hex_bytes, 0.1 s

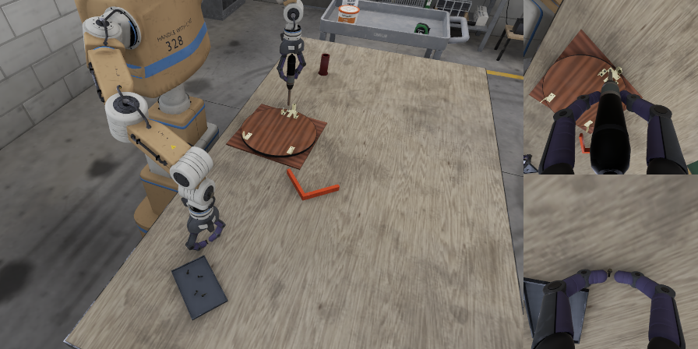R -148 826 532, 0 100 0, 75 0 66, 9, tips 0 -13 130, 0 12 130. L 115 646 1157, 3 100 -3, 92 -2 40, 24, tips 0 20 146, 0 -21 146. Base. Camera 824, 1 71 70, 100 -1 0

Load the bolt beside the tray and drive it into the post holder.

800800800800800800E908008008008008008007F58037CB800800800EDC800800800800800800800800800
